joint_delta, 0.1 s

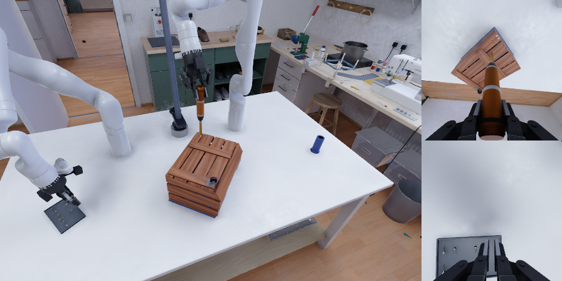R joints -68 41 -44 113 24 45 132, 376 -508 79, 0 22 -98, 86 50 11, 8. L joints 61 3 -15 93 29 82 93, 290 30 404, 47 7 -88, -14 99 0, 31. Camera 1016 -216 807, -71 29 -64, 36 93 3

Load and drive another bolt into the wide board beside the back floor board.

R555475572538603424458501 L500453492548486504493470
